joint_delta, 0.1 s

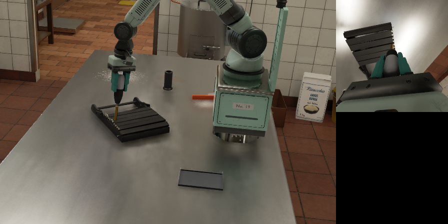R joints -24 37 -13 109 22 31 48, 466 95 185, 8 8 -99, 80 59 11, 33. Camera 143 1740 874, 7 -90 -42, -99 -11 6

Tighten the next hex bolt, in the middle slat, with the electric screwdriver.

R464534461428464589551467
